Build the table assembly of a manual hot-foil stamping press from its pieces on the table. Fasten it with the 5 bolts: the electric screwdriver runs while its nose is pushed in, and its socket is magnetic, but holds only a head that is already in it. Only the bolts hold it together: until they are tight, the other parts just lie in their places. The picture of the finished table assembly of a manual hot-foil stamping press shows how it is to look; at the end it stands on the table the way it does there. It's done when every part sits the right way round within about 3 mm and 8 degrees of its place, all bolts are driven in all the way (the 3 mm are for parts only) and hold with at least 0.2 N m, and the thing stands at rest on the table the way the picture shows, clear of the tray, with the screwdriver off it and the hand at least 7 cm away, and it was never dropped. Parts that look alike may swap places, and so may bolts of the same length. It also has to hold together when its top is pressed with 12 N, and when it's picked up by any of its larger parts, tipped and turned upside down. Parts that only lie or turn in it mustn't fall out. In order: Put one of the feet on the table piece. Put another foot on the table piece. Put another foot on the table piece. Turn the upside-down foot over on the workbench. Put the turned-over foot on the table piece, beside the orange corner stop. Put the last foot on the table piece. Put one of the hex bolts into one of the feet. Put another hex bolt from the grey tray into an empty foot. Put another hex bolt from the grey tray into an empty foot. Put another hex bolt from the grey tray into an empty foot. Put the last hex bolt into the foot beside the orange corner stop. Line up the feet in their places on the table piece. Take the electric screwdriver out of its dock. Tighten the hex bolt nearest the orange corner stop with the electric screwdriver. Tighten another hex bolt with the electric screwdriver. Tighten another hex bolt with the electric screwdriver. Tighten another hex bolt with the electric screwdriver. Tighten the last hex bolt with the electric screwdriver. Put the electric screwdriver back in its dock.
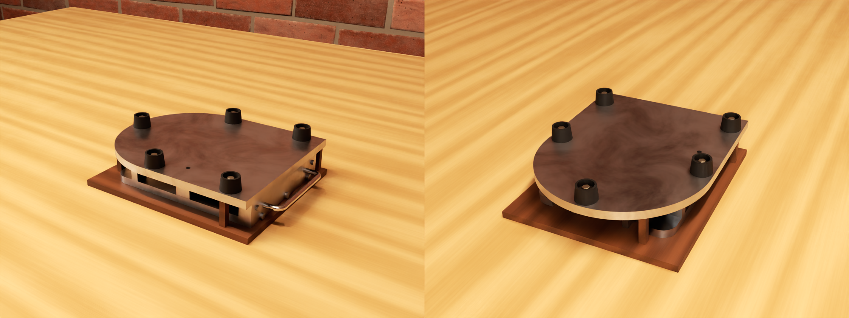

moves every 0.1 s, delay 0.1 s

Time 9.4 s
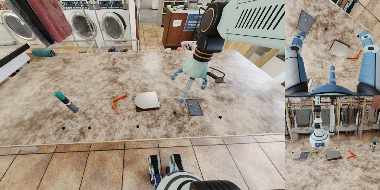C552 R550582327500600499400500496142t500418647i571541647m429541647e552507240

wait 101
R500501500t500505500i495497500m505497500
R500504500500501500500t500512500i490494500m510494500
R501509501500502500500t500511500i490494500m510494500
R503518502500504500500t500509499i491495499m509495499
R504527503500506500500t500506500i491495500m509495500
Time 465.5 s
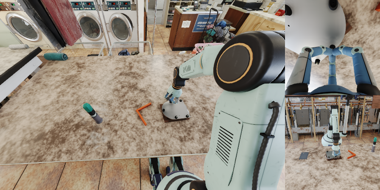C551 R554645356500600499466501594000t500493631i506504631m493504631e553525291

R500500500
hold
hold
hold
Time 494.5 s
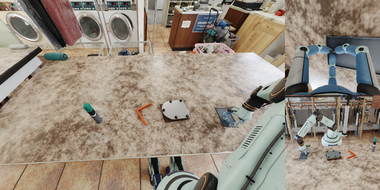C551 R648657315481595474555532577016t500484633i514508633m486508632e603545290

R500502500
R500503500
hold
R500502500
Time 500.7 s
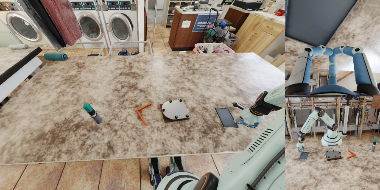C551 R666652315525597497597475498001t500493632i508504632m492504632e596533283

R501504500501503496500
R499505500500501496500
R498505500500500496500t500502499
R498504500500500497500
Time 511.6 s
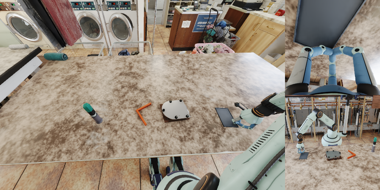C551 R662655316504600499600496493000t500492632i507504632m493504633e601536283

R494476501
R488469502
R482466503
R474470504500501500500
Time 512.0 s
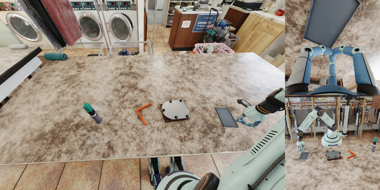C551 R658644316504600499600496493000t500492632i507504632m493503633e594529279

R466480506500502501500
R458490507500502501500
R453497507500503501500
R452500508500503501500
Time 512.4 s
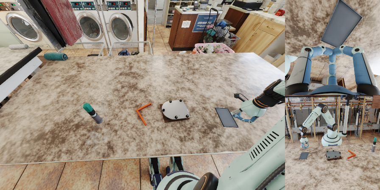C551 R642636319504600499599496490000t500492632i507504632m493503633e582521277

R453500509500503501500
R452500509500503502500
R451500508500503502500
R451500508500503501500
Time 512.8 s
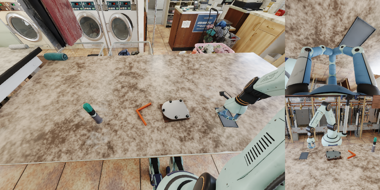C551 R622636322503600499599497485000t500492632i507504632m493503633e572517275

R451500509500503501500m502498499
R451500509500503502500
R452499509500503502500
R453500509500503501500
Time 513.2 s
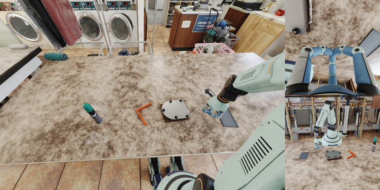C551 R600636326502600499598497481000t500492632i507504632m493503633e563514272

R452501508500503501500
R452500509501503502500
R452498509501503502500
R452499509500503502500
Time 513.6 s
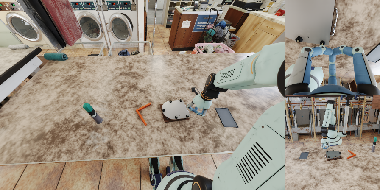C551 R580636330502600499597498477000t500492632i507504632m493503633e557513271

R451500509500503502500
R451501510500503501500
R452501510500503501500
R455502509500503502500
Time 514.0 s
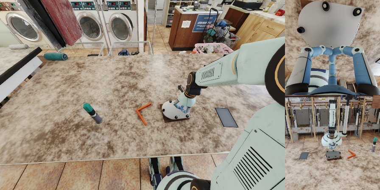C551 R559636334501600499596498472000t500492632i507504632m493503633e553514272

R459504508500503502500
R467508506
R475510504
R484510503
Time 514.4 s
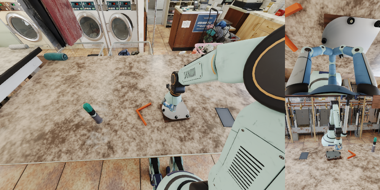C551 R542639337500600499595499469000t500492632i507504632m493503633e549516276

R490507502
R494504500t500503498
R496503500
hold
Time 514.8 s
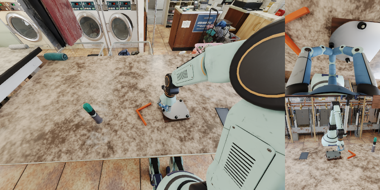C551 R538641337500600499595500469000t500492632i507504632m493503633e548517278

hold
hold
hold
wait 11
R499502499
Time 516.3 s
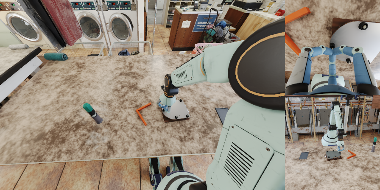C551 R538642337500600499595500469000t500492632i507504632m493503633e548517278

R499504498
R499506499
R500505500
R500503500
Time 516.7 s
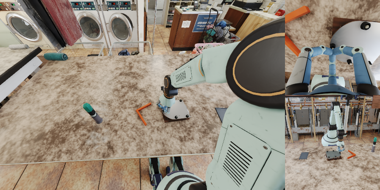C551 R538644337500600499595500469000t500492632i507504632m493503633e548517279

R500502499
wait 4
Rm502499499
hold
hold
hold
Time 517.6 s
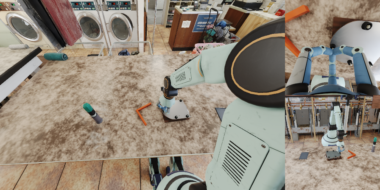C551 R538644337500600499595500469000t500492632i507504632m493503633e548518279

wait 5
Ri497498498m501499499
R500501501t500502498
hold
R500501500i498498498
R500501500t500502499
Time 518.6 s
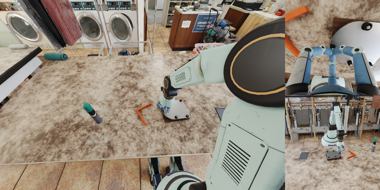C551 R538644337500600499595500469000t500492632i507504632m493503633e548518279

R500501500
R500501500
hold
R500501500
R500501500
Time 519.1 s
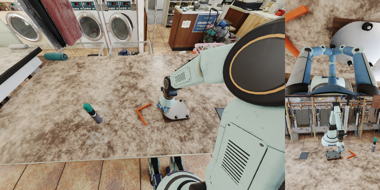C551 R538645337500600499595500469000t500492632i507504632m493503633e548518280

R500501500m501500500
R500500500
hold
Ri498499499m502499498
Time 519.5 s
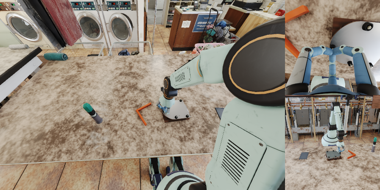C551 R538645337500600499595500469000t500493632i507504632m493504633e548518280

hold
hold
hold
hold
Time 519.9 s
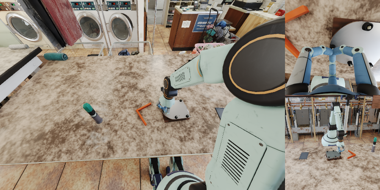C551 R538645337500600499595500469000t500493632i507504632m494504633e548518280

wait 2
R500501500
hold
R499501500
hold
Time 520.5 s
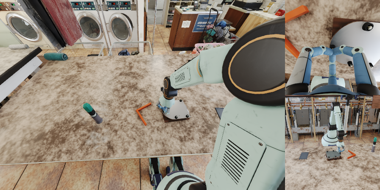C551 R538645337500600499595500469000t500493632i507504632m493503632e547518280

hold
hold
hold
hold
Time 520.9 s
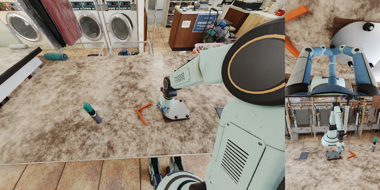C551 R537645337500600499595500469000t500493632i507504632m493503632e547518280

Ri499500500m501500500
Rt500499500i501500500m499500500
Rt500498500i502501500m498501500
hold
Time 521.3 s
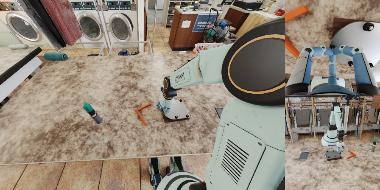C551 R537645337500600499595500469000t500493632i507504632m493503632e547518280

Rt500498500i501501500
Rm499501500
Rt500498500
Rt500497501i502501500m498502500
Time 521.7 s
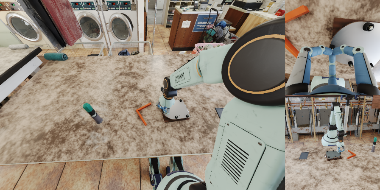C551 R537645337500600499595500469003t500491632i509505632m491504632e547518280

hold
hold
hold
Rt500498500i501501500m499501500
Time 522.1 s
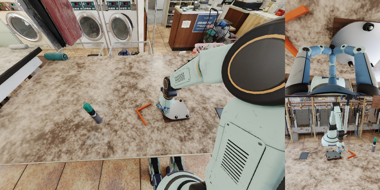C551 R537645337500600499595500469008t500488632i510506632m490506632e547518280

hold
hold
R501499500
R501496500
R500493500
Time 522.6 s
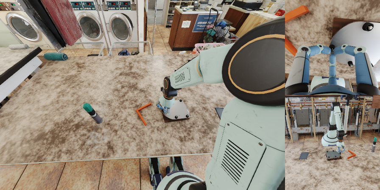C551 R538645337500600499595500469010t500486633i511506632m489507632e548518280

R500491500t500498500i503502500m498501500
R500492500
R500494500t500498500m498501500
hold
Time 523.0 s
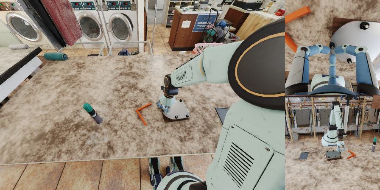C551 R538641337500600499595500469015t500484633i514508632m487508632e548517277

R500499501
hold
hold
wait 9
R501502500t500490500i508505500m491505500
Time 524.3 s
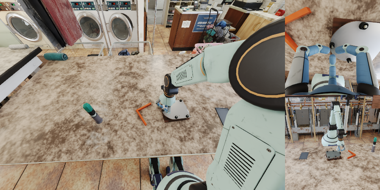C551 R538641337500600499595500469016t500484633i514508632m487508632e548517277

R501506500
R501510500i507504500
R501513501
R501513500
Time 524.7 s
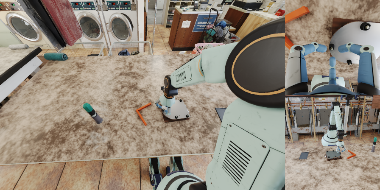C551 R538645337500600499595500469035t500474633i522513632m478513632e548518280

R500511499
R500508499
R499505500
hold
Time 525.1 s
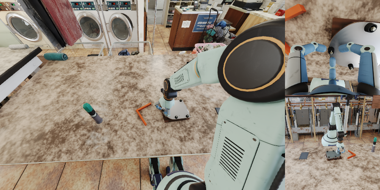C551 R538649337500600499595500469036t500474633i522513632m478513632e547520282

hold
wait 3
Rt500505500i497498500m503498500
Rt500507500i496497500m504498500
Rm504498500
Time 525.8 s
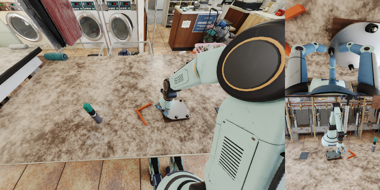C551 R538649337500600499595500469030t500478633i520512632m480512632e547520282

Rt500504500i496498500m504498500
Rt500499500i499500500m501499500
Rt500501498i495498497m504497497
Rt500505496i492495495m508495495
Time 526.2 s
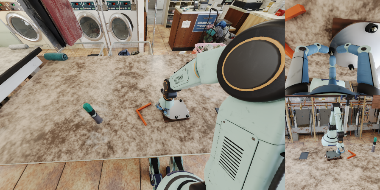C551 R538649337500600499595500469023t500480632i517510632m483510632e547520282

Rt500508496i490494494m510494494
Ri492495496
Rt500497503i504502504m496502504
Rm497502504
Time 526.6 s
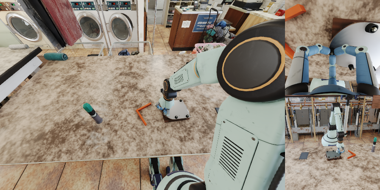C551 R538649337500600499595500469012t500484631i511506629m488506629e547520282

Rt500501500i499499501m502500501
Rt500506497i493496496m508496496
Rt500508495i490494493m510494493
Rt500505498i493496496m506496496
